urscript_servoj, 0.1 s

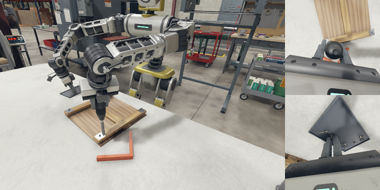R joints 74 54 -105 80 100 -72 49, 403 -321 18, -28 14 -95, -44 -90 0, 6. L joints 88 19 -98 40 120 -88 -101, 568 141 185, -21 -37 -90, -87 50 0, 36. Torso joints 422. Base. Camera 857 521 481, -73 -49 -48, -58 82 4
servoj([1.2877, 0.9431, -1.8316, 1.3942, 1.7531, -1.2612, 0.8470]) # right
rq_move(241) # right
servoj([1.5403, 0.3306, -1.7026, 0.6953, 2.0933, -1.5397, -1.7631]) # left
rq_move(172) # left
set_torso([0.422])
set_base([0.000, 0.000, 0.0000])

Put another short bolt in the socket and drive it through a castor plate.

servoj([1.2864, 0.9427, -1.8323, 1.3938, 1.7529, -1.2598, 0.8465]) # right
rq_move(240) # right
servoj([1.5375, 0.3279, -1.6981, 0.6792, 2.0968, -1.5462, -1.7755]) # left
rq_move(195) # left
